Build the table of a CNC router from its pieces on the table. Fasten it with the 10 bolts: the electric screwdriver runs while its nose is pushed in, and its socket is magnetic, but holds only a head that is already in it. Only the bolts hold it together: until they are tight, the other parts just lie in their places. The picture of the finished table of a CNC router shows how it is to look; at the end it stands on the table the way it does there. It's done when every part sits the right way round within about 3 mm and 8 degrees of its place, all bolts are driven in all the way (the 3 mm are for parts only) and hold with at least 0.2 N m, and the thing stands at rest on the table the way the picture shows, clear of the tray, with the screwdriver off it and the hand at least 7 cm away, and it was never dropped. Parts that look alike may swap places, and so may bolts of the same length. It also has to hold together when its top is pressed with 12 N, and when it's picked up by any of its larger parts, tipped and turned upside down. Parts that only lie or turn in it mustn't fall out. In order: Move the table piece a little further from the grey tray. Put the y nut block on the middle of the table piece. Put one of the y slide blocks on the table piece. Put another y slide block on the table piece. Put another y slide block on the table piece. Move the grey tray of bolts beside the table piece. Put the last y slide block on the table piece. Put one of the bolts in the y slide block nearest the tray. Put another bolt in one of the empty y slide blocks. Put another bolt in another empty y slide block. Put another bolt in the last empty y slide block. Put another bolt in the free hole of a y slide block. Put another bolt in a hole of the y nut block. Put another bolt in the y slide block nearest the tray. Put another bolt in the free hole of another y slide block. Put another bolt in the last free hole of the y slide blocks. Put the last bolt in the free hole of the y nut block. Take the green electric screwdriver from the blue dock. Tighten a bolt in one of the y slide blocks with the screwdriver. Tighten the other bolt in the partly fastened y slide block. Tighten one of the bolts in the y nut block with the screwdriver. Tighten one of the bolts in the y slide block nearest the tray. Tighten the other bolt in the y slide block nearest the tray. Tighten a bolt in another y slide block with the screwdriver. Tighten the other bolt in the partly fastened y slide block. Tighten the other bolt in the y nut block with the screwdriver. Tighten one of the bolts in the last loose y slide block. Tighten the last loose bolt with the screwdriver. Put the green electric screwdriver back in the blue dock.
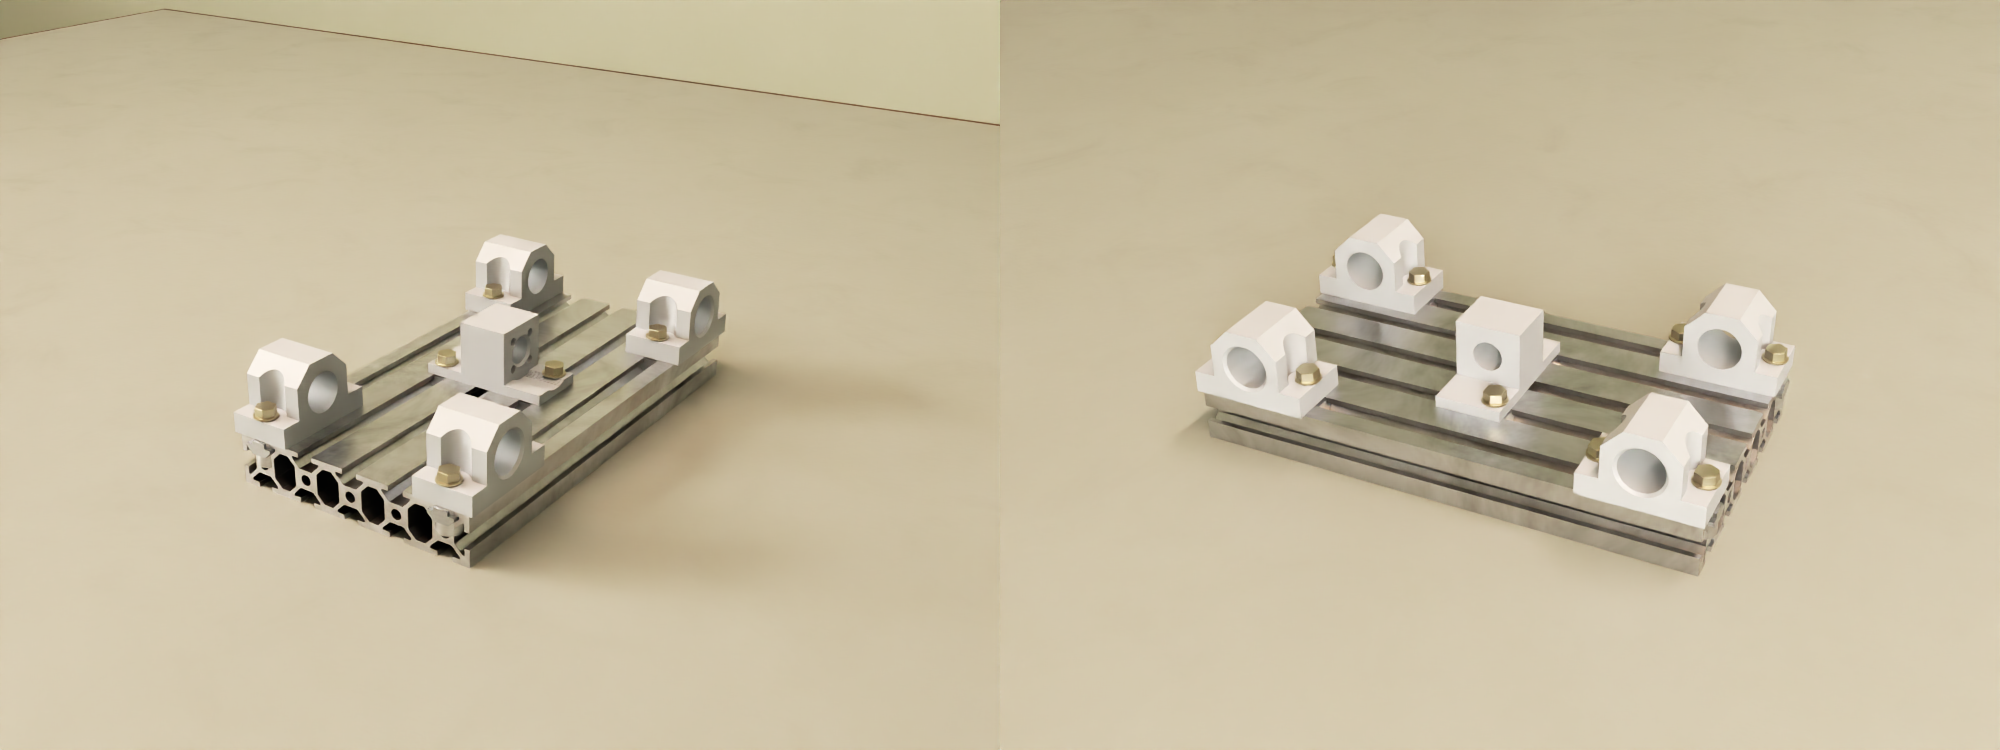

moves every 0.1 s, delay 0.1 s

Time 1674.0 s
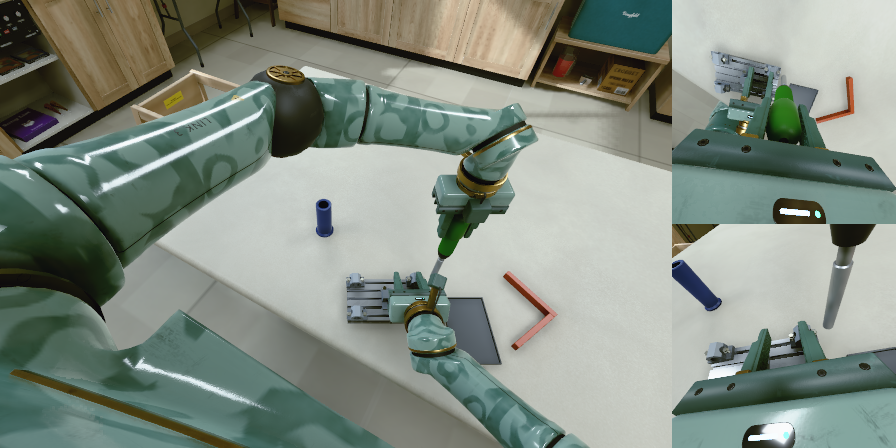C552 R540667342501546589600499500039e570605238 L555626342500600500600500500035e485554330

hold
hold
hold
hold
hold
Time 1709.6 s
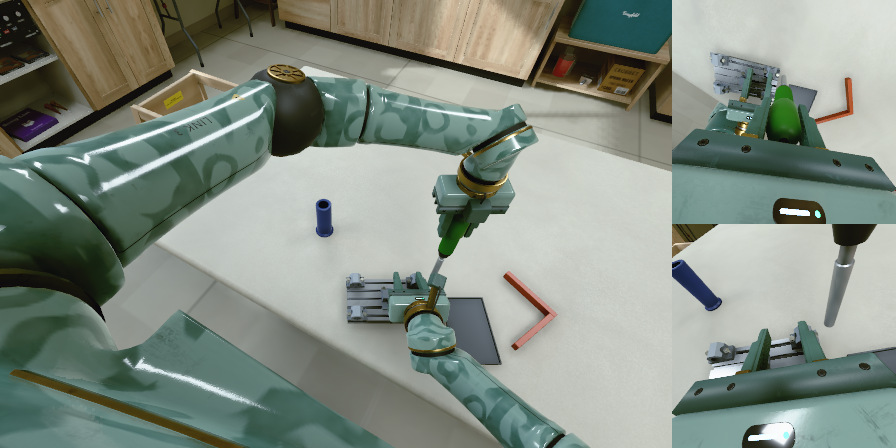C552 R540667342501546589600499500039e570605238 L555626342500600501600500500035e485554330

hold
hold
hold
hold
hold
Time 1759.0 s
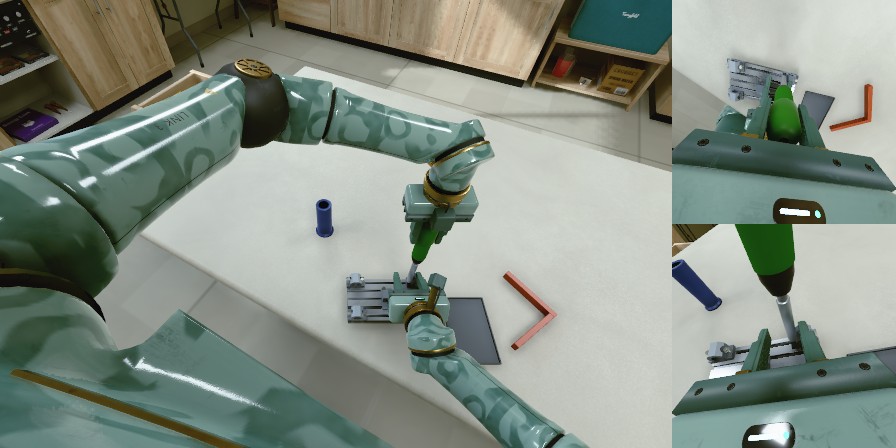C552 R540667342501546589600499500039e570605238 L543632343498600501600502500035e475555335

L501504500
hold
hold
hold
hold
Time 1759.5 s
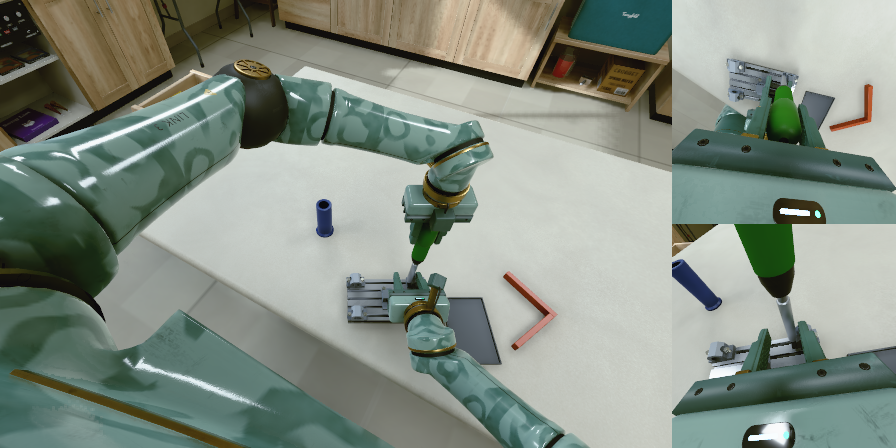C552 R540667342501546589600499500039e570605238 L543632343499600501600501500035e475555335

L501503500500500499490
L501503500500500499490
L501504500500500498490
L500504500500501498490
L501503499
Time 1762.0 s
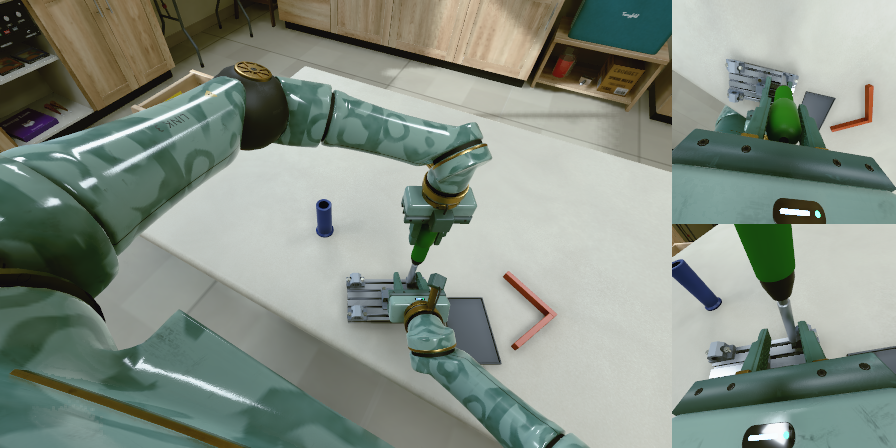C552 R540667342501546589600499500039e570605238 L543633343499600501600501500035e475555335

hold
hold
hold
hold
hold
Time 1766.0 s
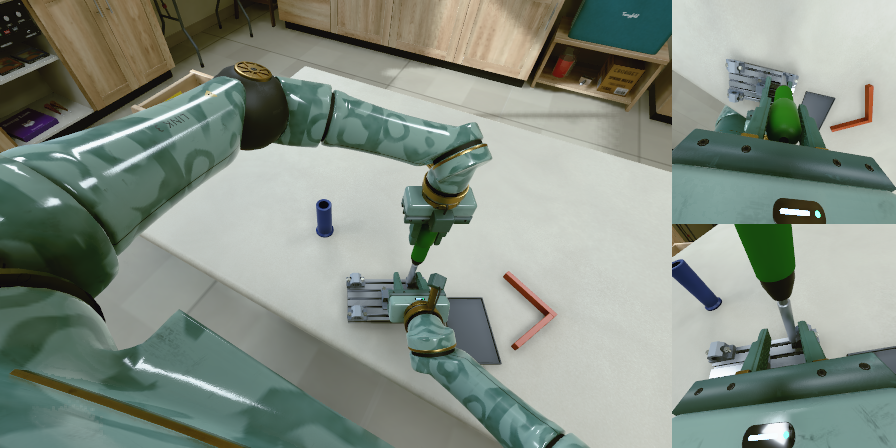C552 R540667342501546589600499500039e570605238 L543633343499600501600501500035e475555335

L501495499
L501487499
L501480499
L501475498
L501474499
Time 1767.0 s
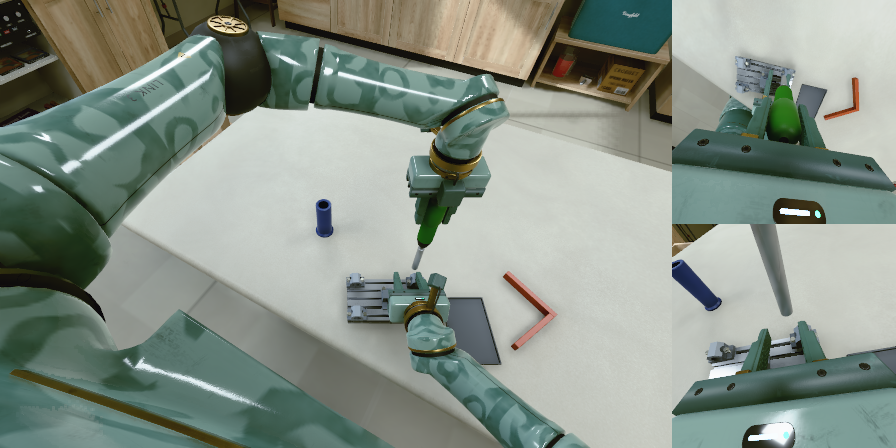C552 R540667342501546589600499500039e570605238 L542614342500600501600500499035e468544338

L466498485
L467503485
L478515489
L489524495
L497522499
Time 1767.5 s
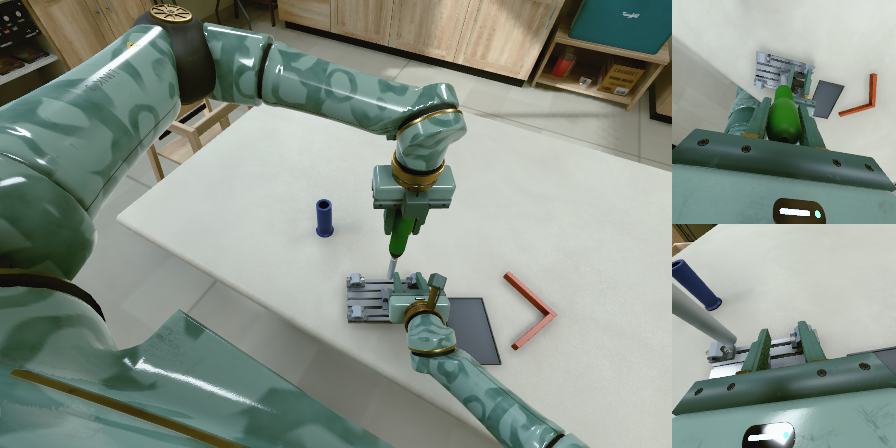C552 R540667342501546589600499500039e570605238 L528616336501600501600499499035e457545340

L501516501
L501508500
hold
L500499499
hold
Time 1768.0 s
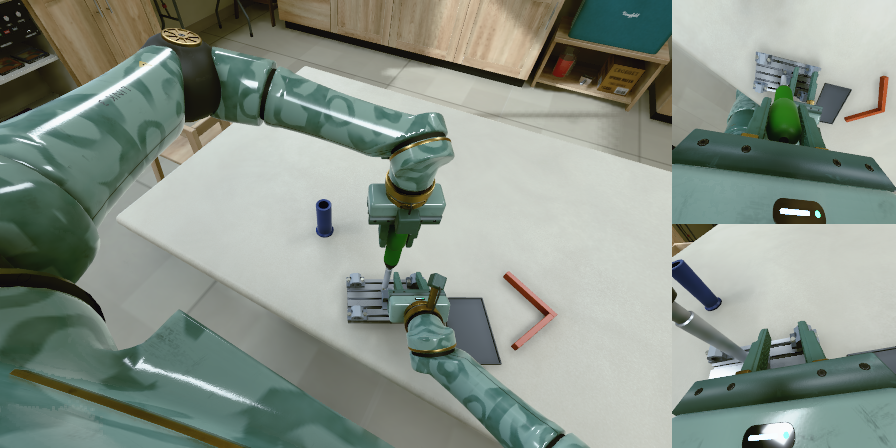C552 R540667342501546589600499500039e570605238 L527624336500600501600500500035e457549340

hold
hold
hold
hold
hold
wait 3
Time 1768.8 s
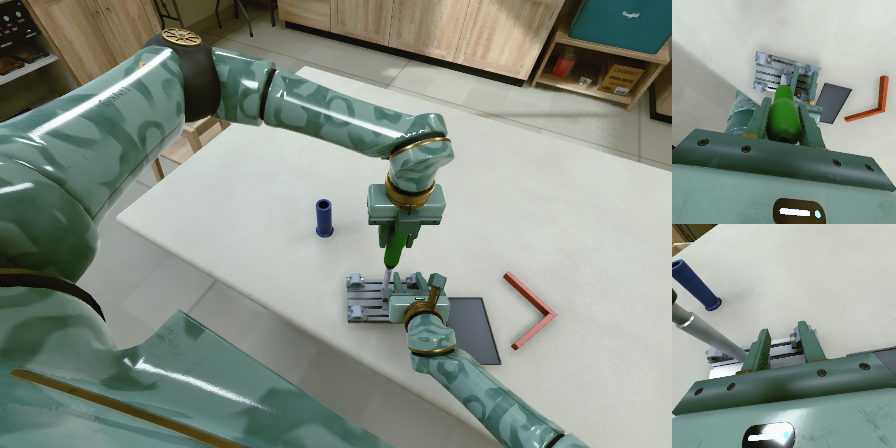C552 R540667342501546589600499500039e570605238 L527624336500600501600500500035e457549340

hold
hold
hold
hold
hold
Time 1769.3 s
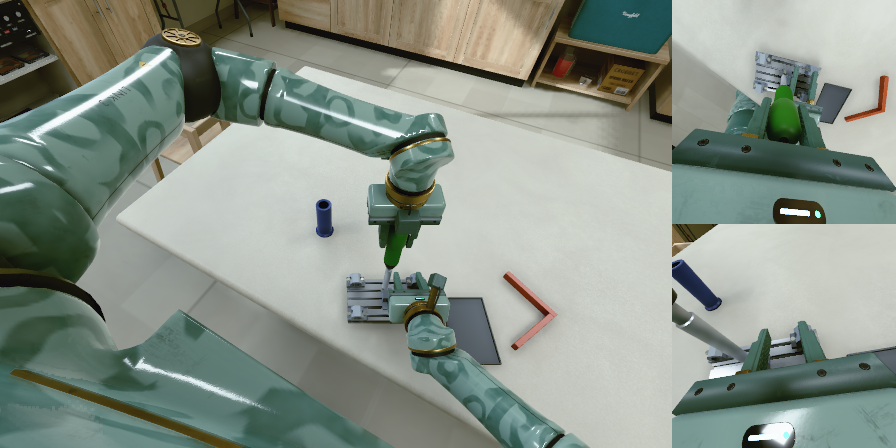C552 R540667342501546589600499500039e570605238 L527624336500600501600500500035e457549340

hold
hold
hold
hold
hold
hold
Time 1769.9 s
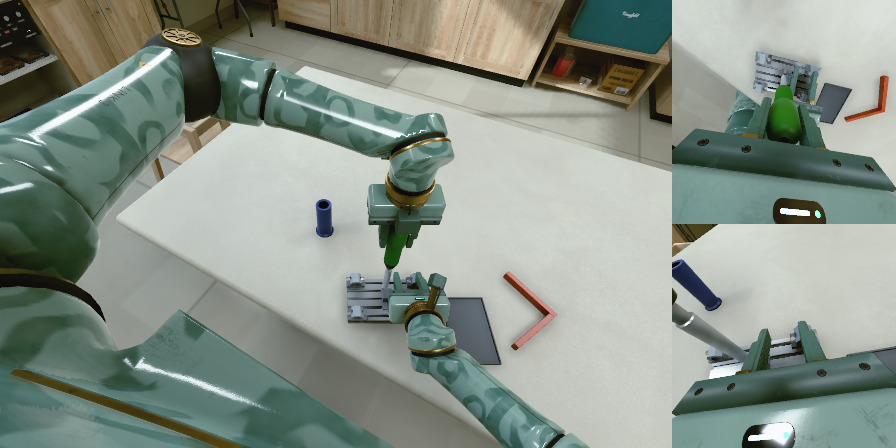C552 R540667342501546589600499500039e570605238 L527624336500600501600500500035e457549340

hold
hold
hold
hold
hold
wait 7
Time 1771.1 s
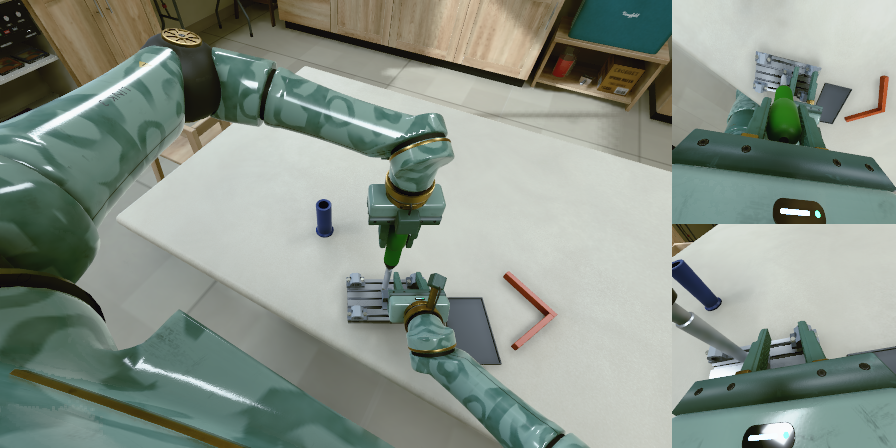C552 R540667342501546589600499500039e570605238 L527624336500600501600500500035e457549340

hold
hold
hold
hold
hold
hold
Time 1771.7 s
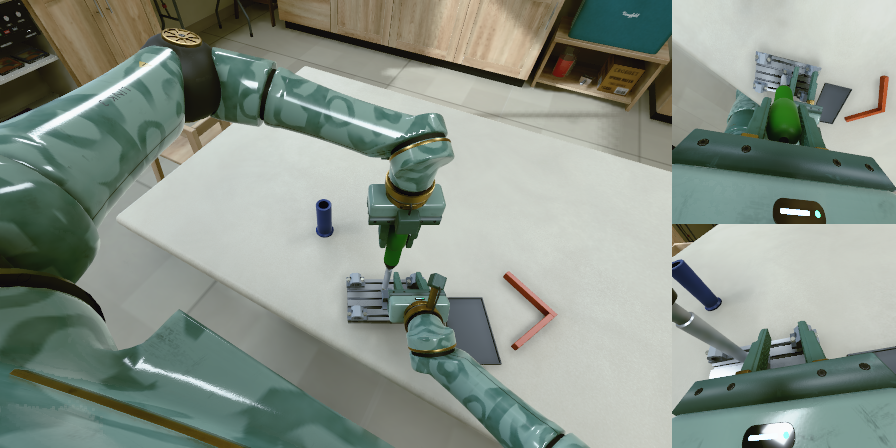C552 R540667342501546589600499500039e570605238 L527624336500600501600500500035e457549340

hold
hold
hold
hold
hold
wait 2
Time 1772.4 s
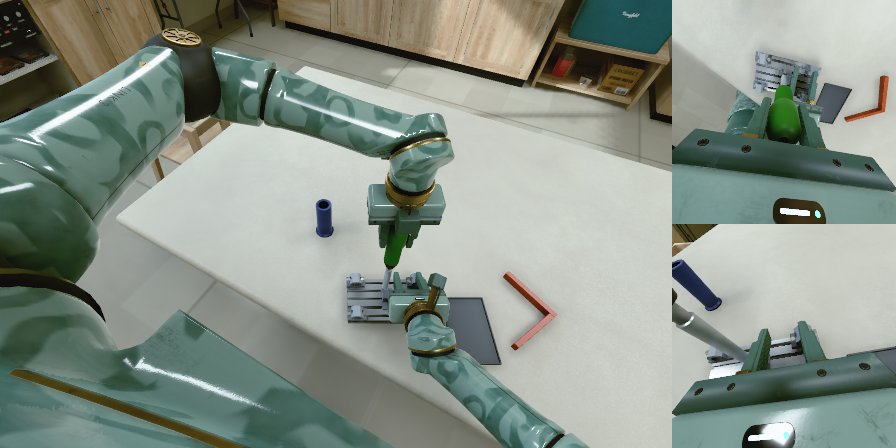C552 R540667342501546589600499500039e570605238 L527624336500600501600500500035e457549340

hold
hold
hold
hold
hold
hold
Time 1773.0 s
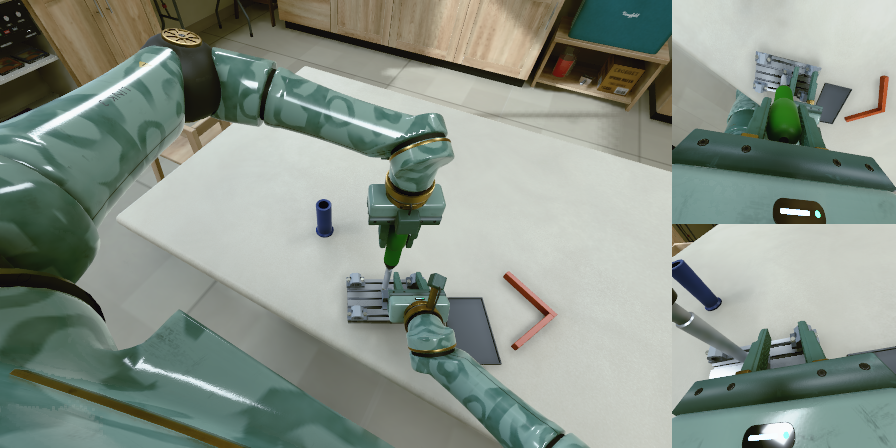C552 R540667342501546589600499500039e570605238 L527624336500600501600500500035e457549340

hold
hold
hold
hold
hold
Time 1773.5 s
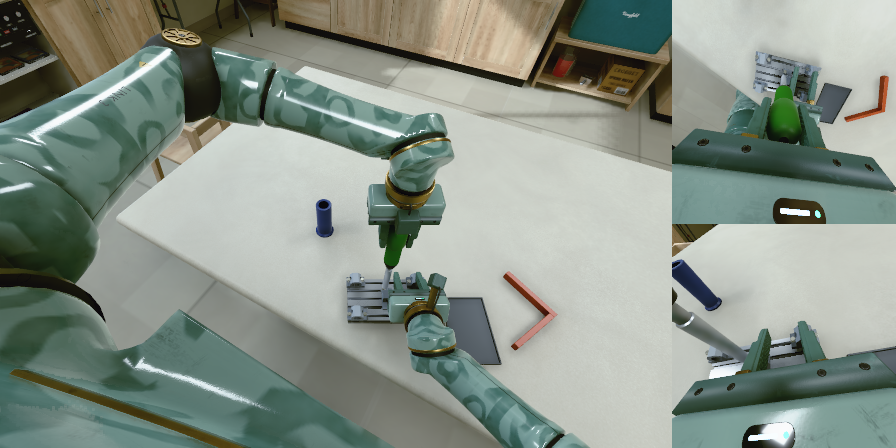C552 R540667342501546589600499500039e570605238 L527624336500600501600500500035e457549340

hold
hold
hold
hold
hold
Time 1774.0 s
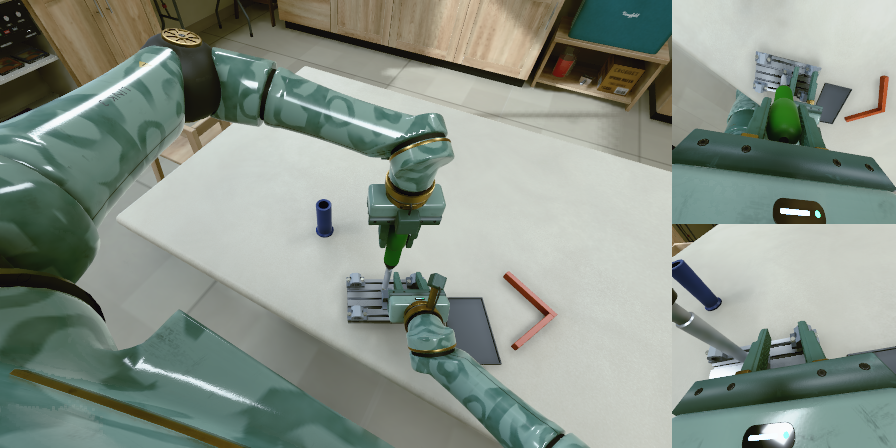C552 R540667342501546589600499500039e570605238 L527624336500600501600500500035e457549340

hold
hold
hold
hold
hold
hold
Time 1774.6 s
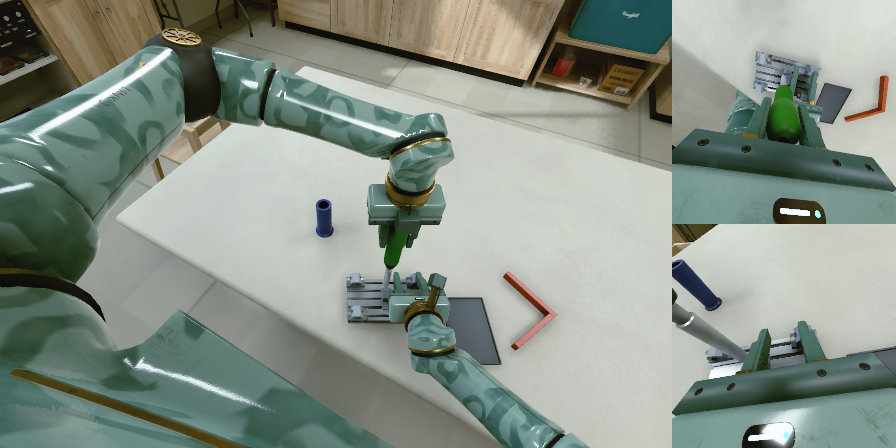C552 R540667342501546589600499500039e570605238 L527624336500600501600500500035e457549340

hold
hold
hold
hold
hold
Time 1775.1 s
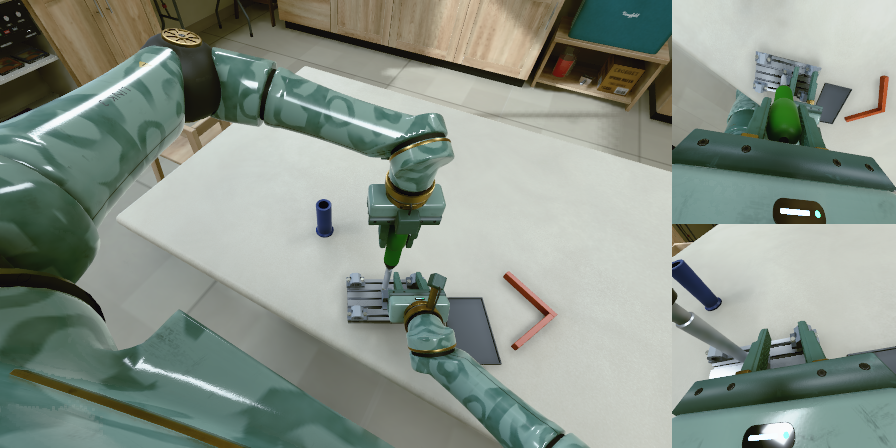C552 R540667342501546589600499500039e570605238 L527624336500600501600500500035e457549340

hold
hold
hold
hold
hold
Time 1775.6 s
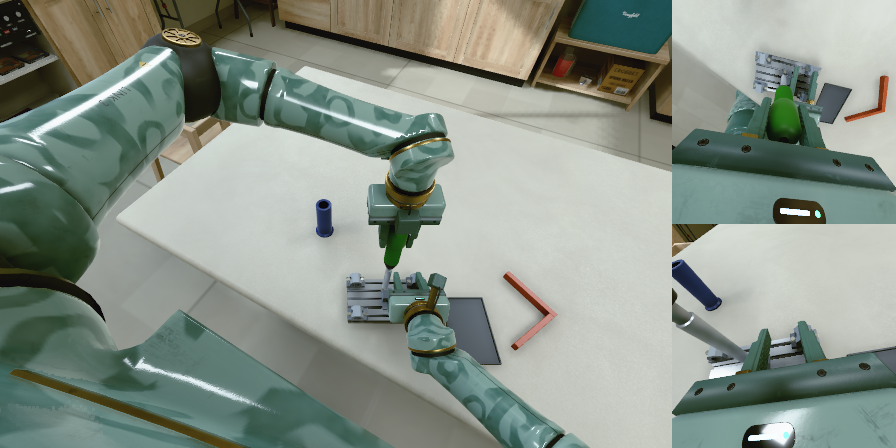C552 R540667342501546589600499500039e570605238 L527624336500600501600500500035e457549340

hold
hold
hold
hold
hold
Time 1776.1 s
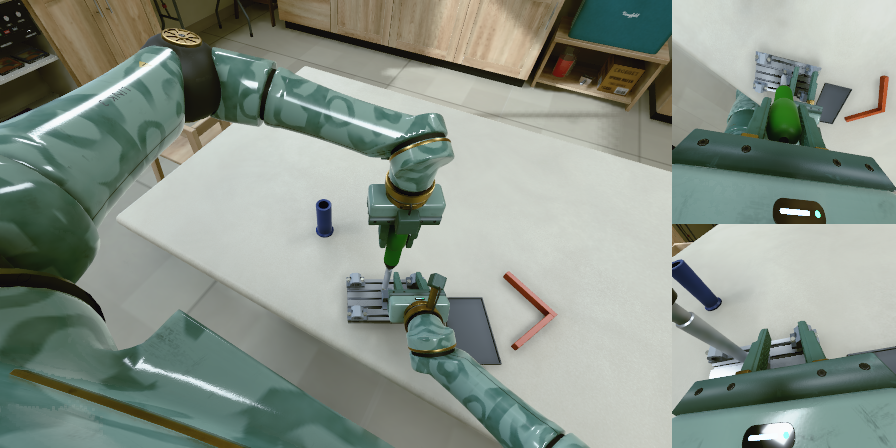C552 R540667342501546589600499500039e570605238 L527624336500600501600500500035e457549340

hold
hold
hold
hold
hold
hold
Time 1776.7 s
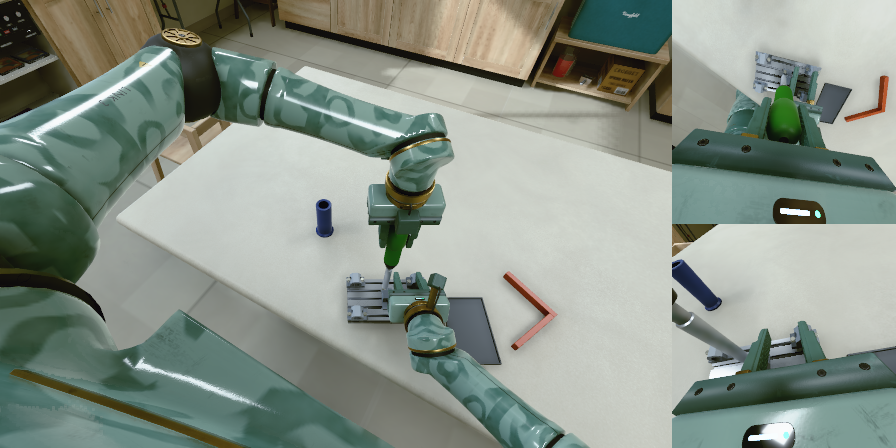C552 R540667342501546589600499500039e570605238 L527624336500600501600500500035e457549340

hold
hold
hold
hold
hold
hold
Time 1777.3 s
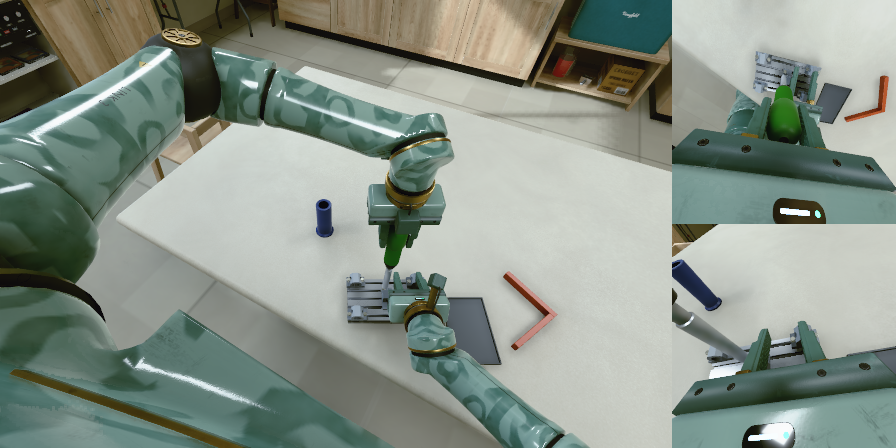C552 R540667342501546589600499500039e570605238 L527624336500600501600500500035e457549340

hold
hold
hold
hold
hold
hold
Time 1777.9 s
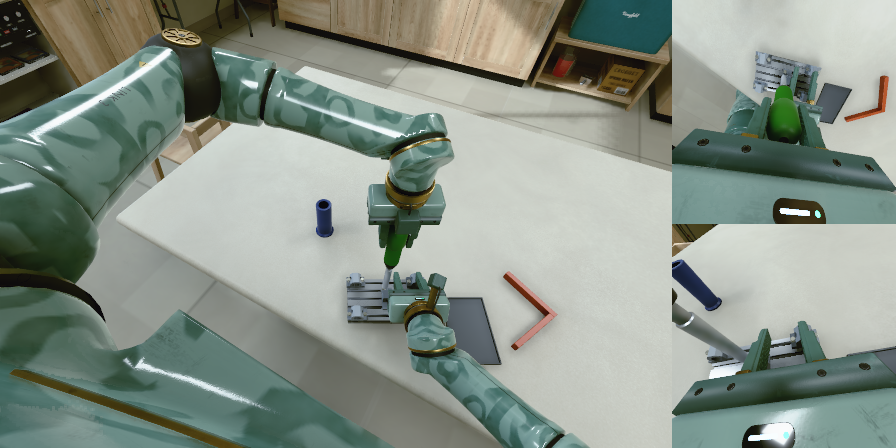C552 R540667342501546589600499500039e570605238 L527624336500600501600500500035e457549340

hold
hold
hold
hold
hold
hold
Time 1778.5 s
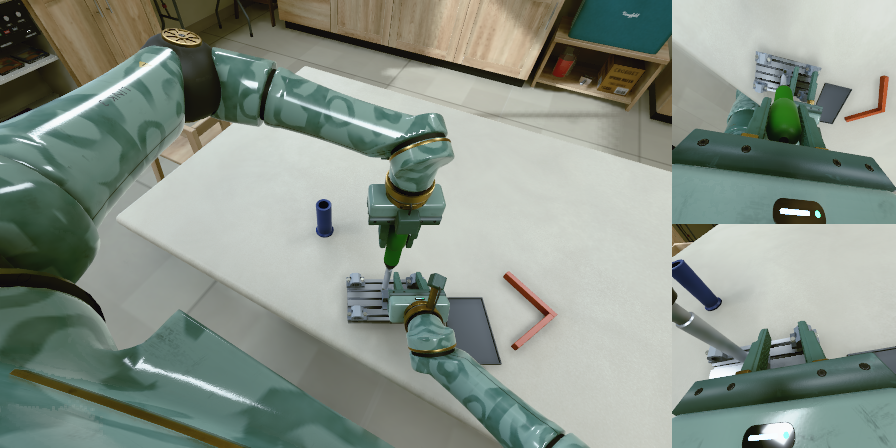C552 R540667342501546589600499500039e570605238 L527624336500600501600500500035e457549340

hold
hold
hold
hold
hold
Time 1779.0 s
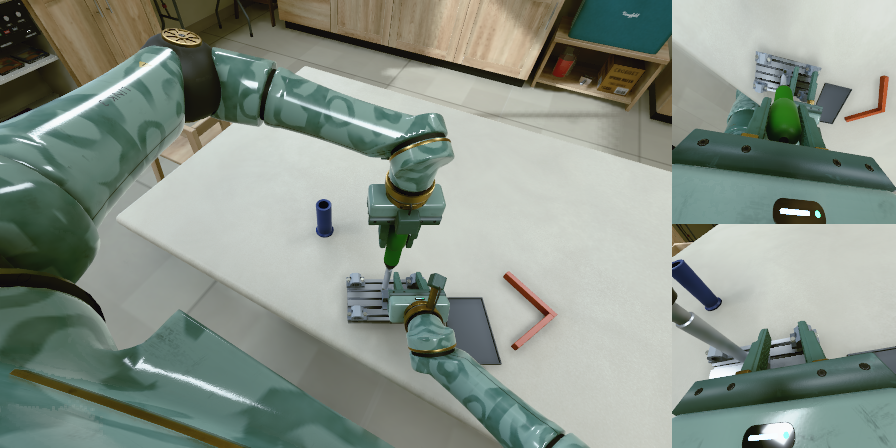C552 R540667342501546589600499500039e570605238 L527624336500600501600500500035e457549340

hold
hold
hold
hold
hold
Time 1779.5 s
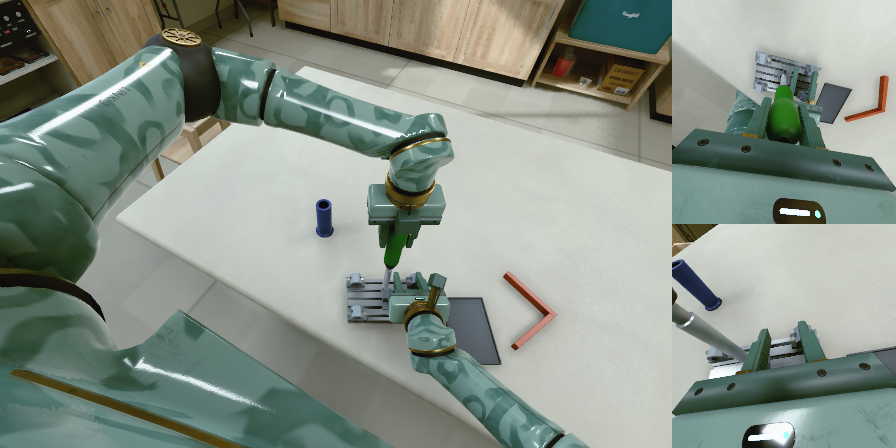C552 R540667342501546589600499500039e570605238 L527624336500600501600500500035e457549340

hold
hold
hold
hold
hold
hold
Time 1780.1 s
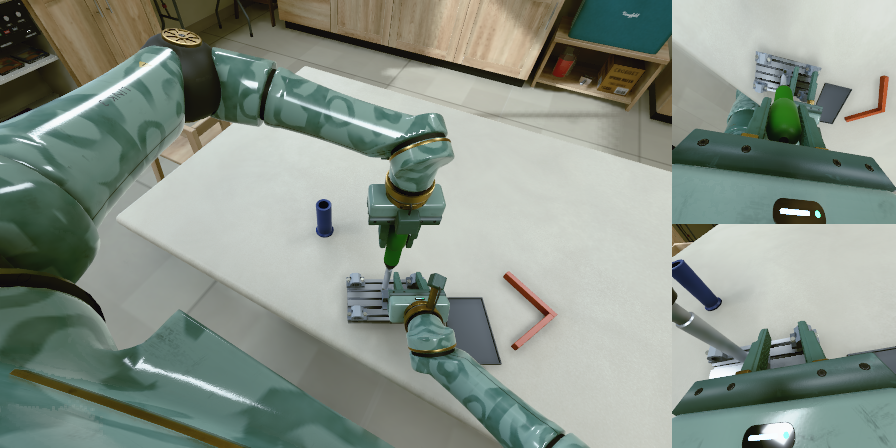C552 R540667342501546589600499500039e570605238 L527624336500600501600500500035e457549340

hold
hold
hold
hold
hold
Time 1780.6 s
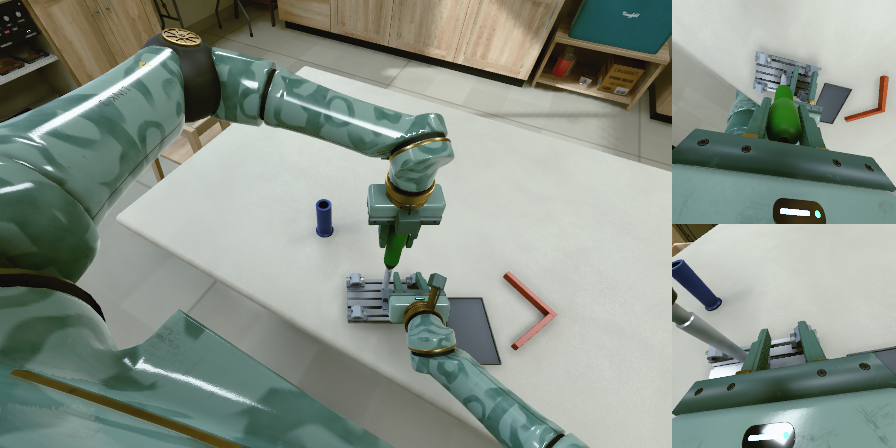C552 R540667342501546589600499500039e570605238 L527624336500600501600500500035e457549340

hold
hold
hold
hold
hold
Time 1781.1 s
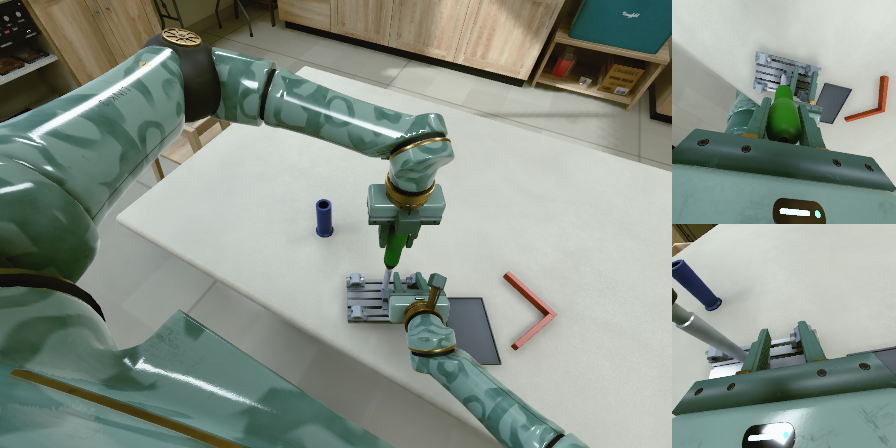C552 R540667342501546589600499500039e570605238 L527624336500600501600500500035e457549340

hold
hold
hold
hold
hold
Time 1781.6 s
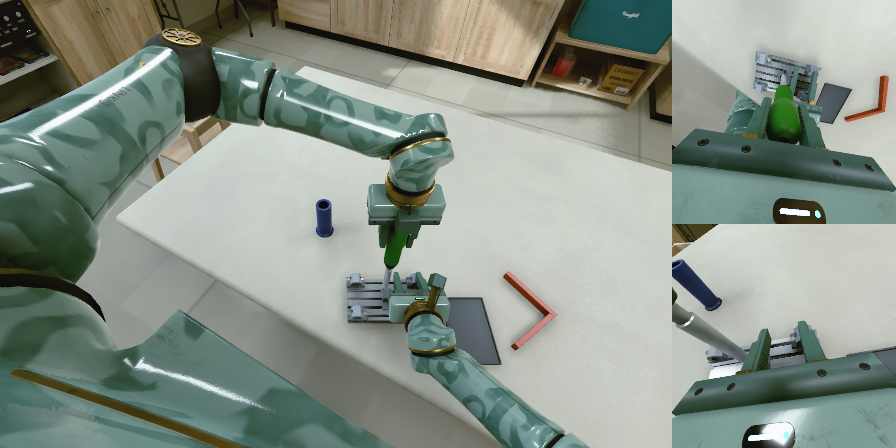C552 R540667342501546589600499500039e570605238 L527624336500600501600500500035e457549340

hold
hold
hold
hold
hold
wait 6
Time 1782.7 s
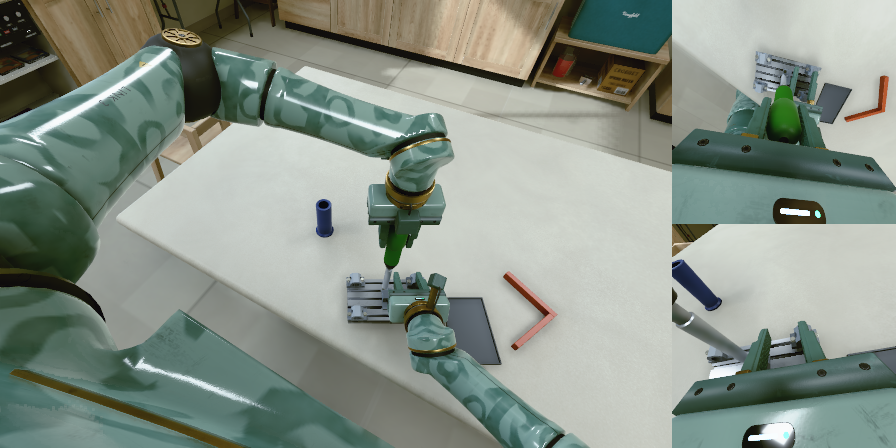C552 R540667342501546589600499500039e570605238 L527624336500600501600500500035e457549340

hold
hold
hold
hold
hold
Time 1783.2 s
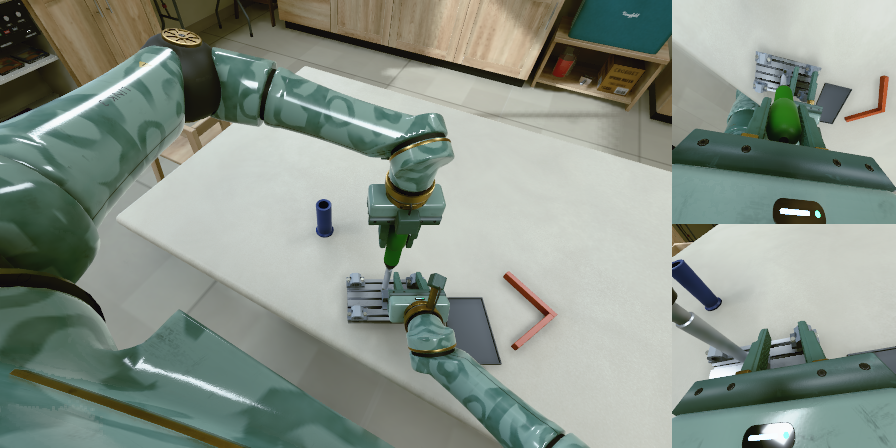C552 R540667342501546589600499500039e570605238 L527624336500600501600500500035e457549340

hold
hold
hold
hold
hold
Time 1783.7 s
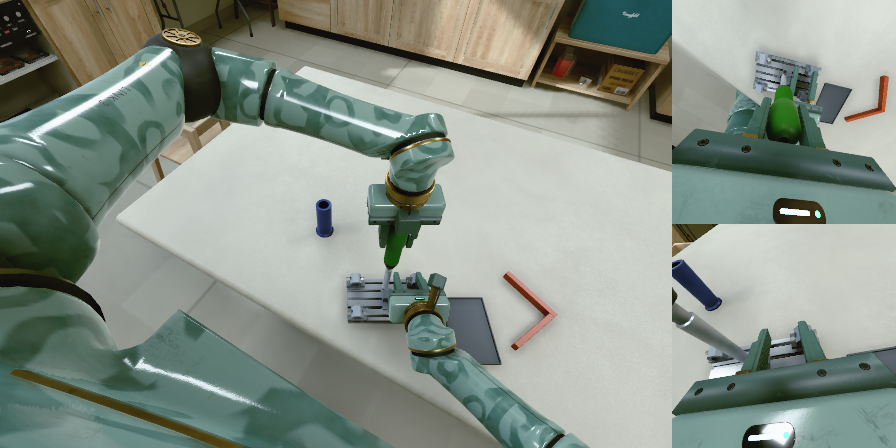C552 R540667342501546589600499500039e570605238 L527624336500600501600500500035e457549340

hold
hold
hold
hold
hold
hold
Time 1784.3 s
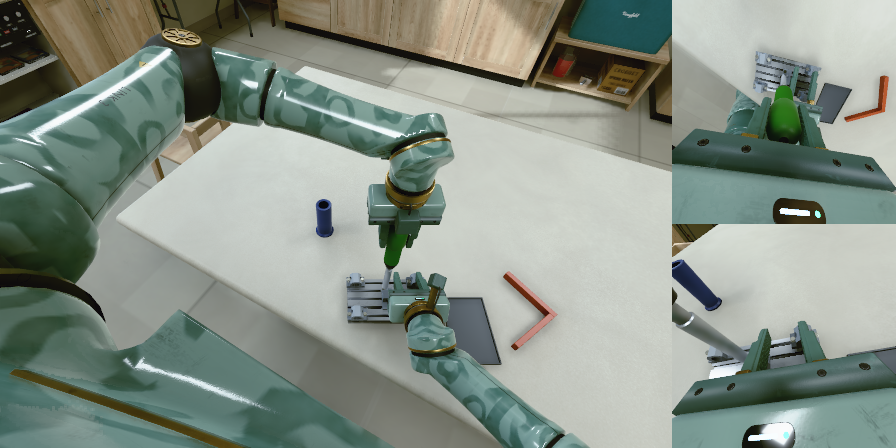C552 R540667342501546589600499500039e570605238 L527624336500600501600500500035e457549340

hold
hold
hold
hold
hold
hold
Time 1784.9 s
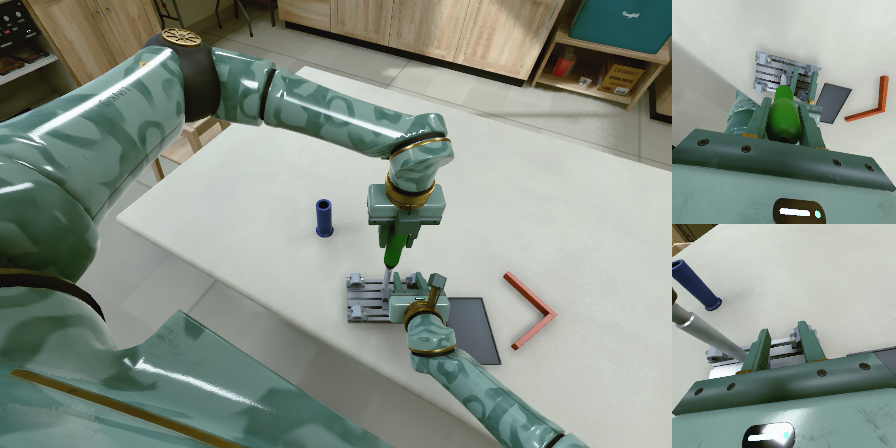C552 R540667342501546589600499500039e570605238 L527624336500600501600500500035e457549340

hold
hold
hold
hold
hold
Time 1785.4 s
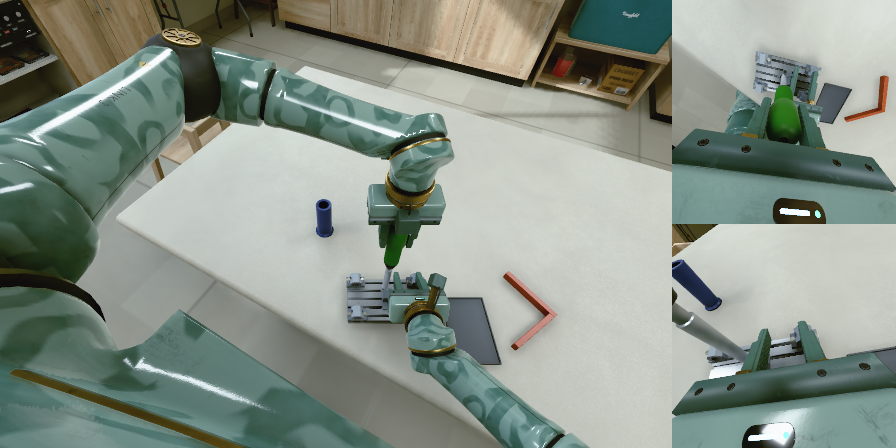C552 R540667342501546589600499500039e570605238 L527624336500600501600500500035e457549340

hold
hold
hold
hold
hold
hold
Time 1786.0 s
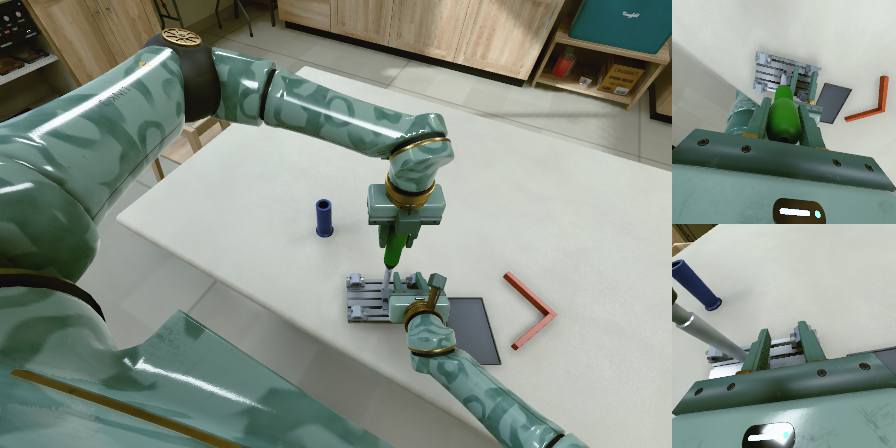C552 R540667342501546589600499500039e570605238 L527624336500600501600500500035e457549340

hold
hold
hold
hold
hold
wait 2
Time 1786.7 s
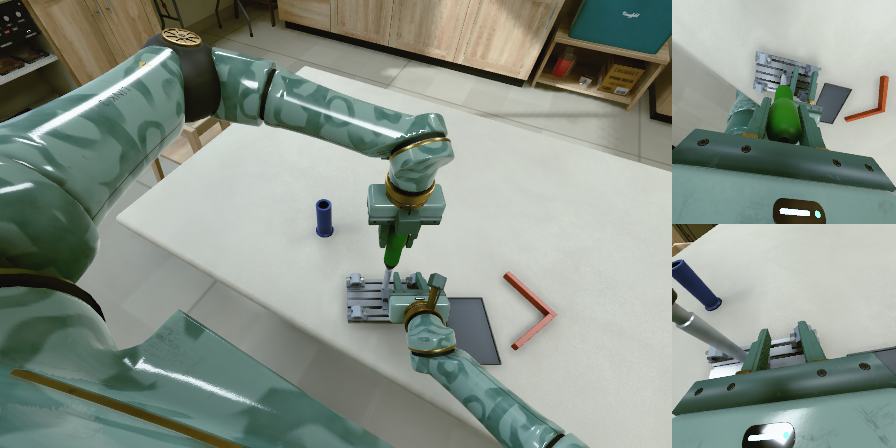C552 R540667342501546589600499500039e570605238 L527624336500600501600500500035e457549340

hold
hold
hold
hold
hold
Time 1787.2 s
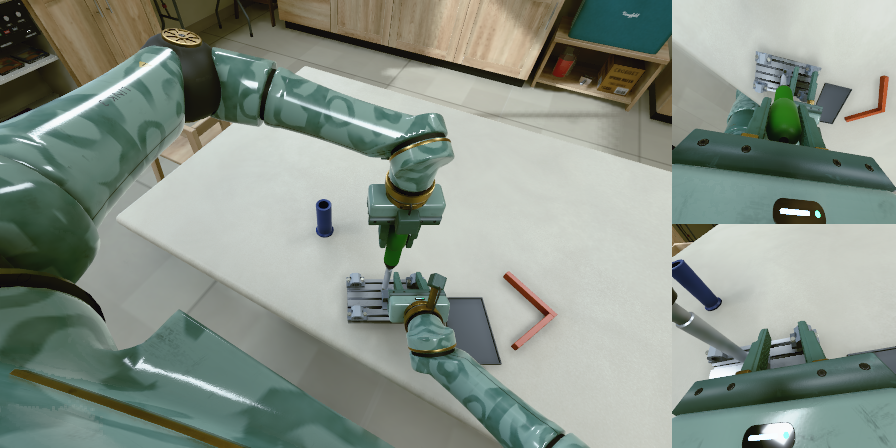C552 R540667342501546589600499500039e570605238 L527624336500600501600500500035e457549340

hold
hold
hold
hold
hold
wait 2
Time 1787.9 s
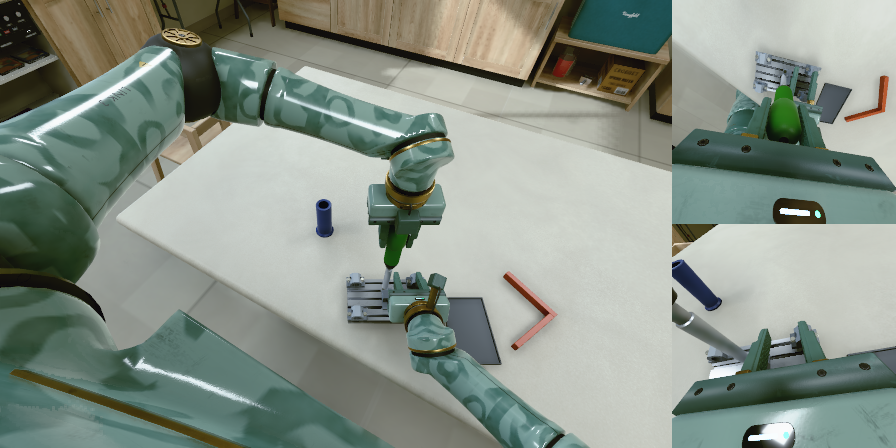C552 R540667342501546589600499500039e570605238 L527624336500600501600500500035e457549340

hold
hold
hold
hold
hold
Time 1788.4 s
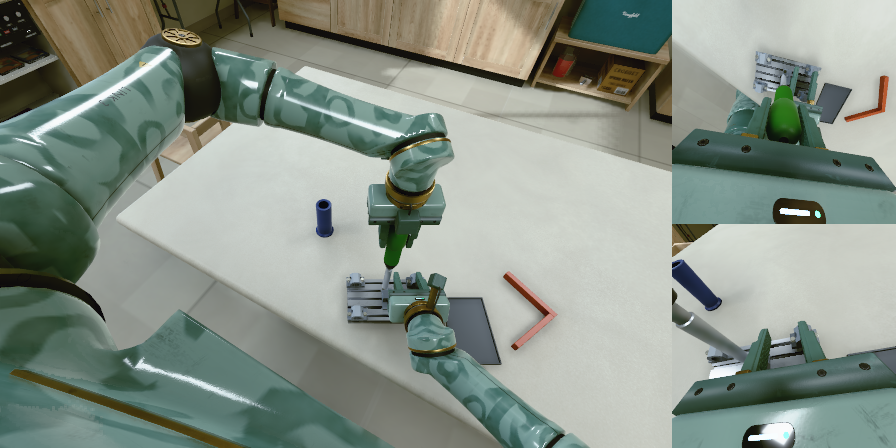C552 R540667342501546589600499500039e570605238 L527624336500600501600500500035e457549340

hold
hold
hold
hold
hold
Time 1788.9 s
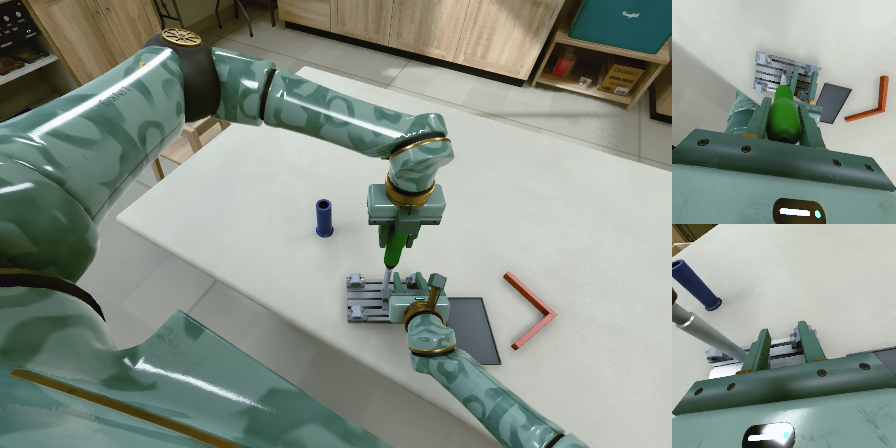C552 R540667342501546589600499500039e570605238 L527624336500600501600500500035e457549340

hold
hold
hold
hold
hold
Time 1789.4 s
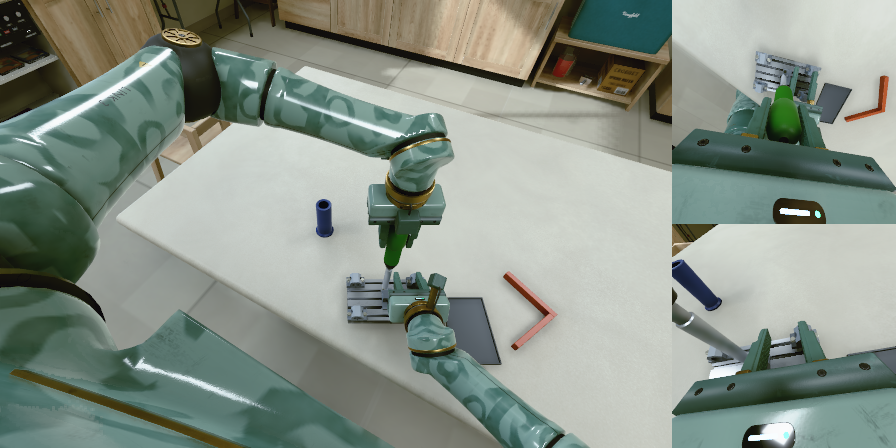C552 R540667342501546589600499500039e570605238 L527624336500600501600500500035e457549340

hold
hold
hold
hold
hold
hold
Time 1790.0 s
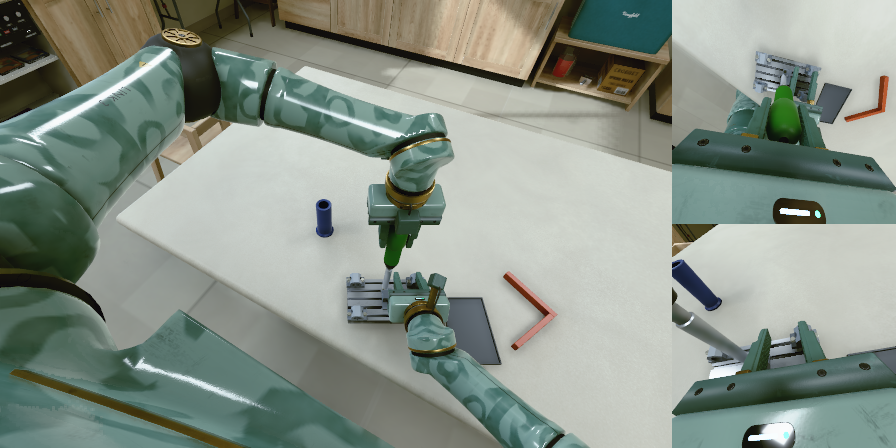C552 R540667342501546589600499500039e570605238 L527624336500600501600500500035e457549340

hold
hold
hold
hold
hold
hold
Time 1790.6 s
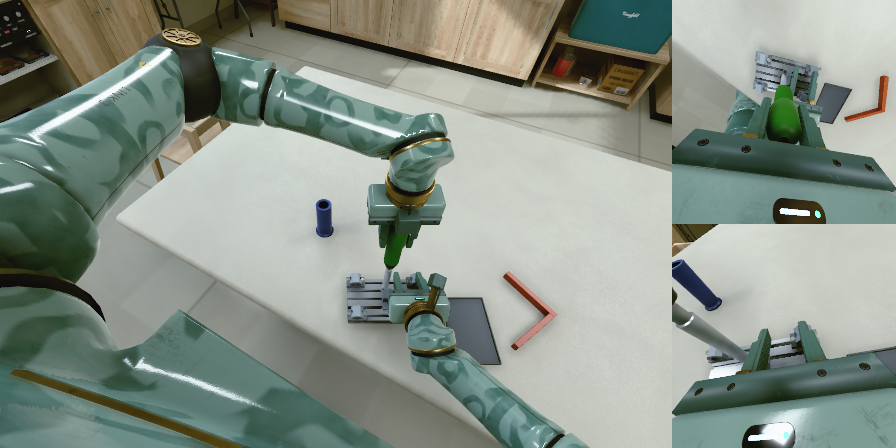C552 R540667342501546589600499500039e570605238 L527624336500600501600500500035e457549340

hold
hold
hold
hold
hold
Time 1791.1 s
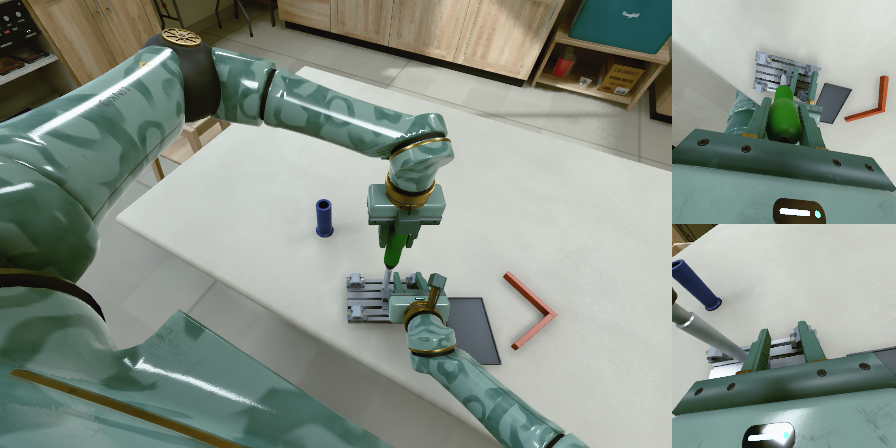C552 R540667342501546589600499500039e570605238 L527624336500600501600500500035e457549340

hold
hold
hold
hold
hold
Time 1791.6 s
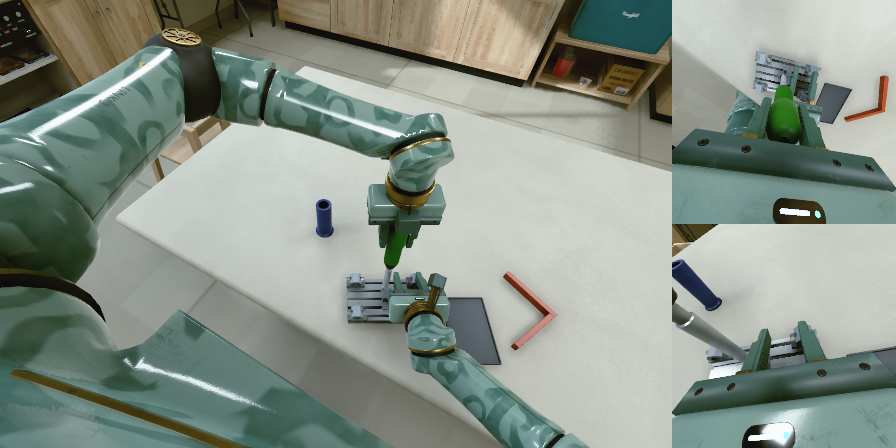C552 R540667342501546589600499500039e570605238 L527624336500600501600500500035e457549340

hold
hold
hold
hold
hold
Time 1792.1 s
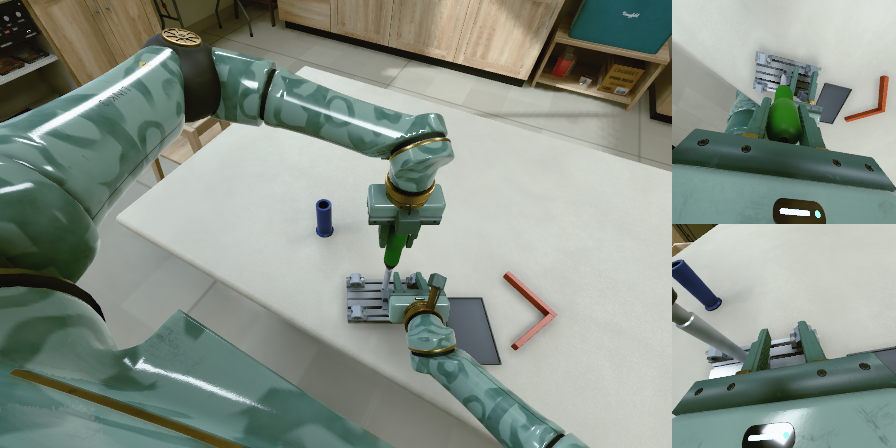C552 R540667342501546589600499500039e570605238 L527624336500600501600500500035e457549340

hold
hold
hold
hold
hold
